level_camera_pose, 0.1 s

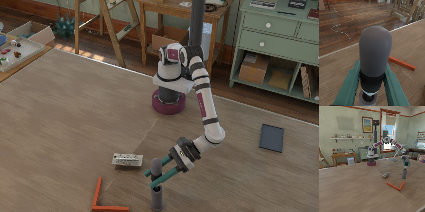R -33 780 523, -83 43 -36, -40 0 92, 34. Camera 1718, -1 67 75, 100 1 0
R492695381417543464460500592034

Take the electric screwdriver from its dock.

R491683381417543464461500592000
